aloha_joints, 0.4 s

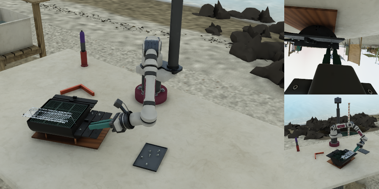R joints -37 67 70 -97 101 -74, 490 92 112, 36 -86 -36, 92 38 0, 6. Camera 1177 902 839, -68 -55 -49, -64 77 1
[-0.642, 1.161, 1.215, -1.686, 1.767, -1.288, 0.08]

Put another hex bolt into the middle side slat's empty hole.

[-0.625, 1.219, 1.251, -1.808, 1.777, -1.218, 0.04]
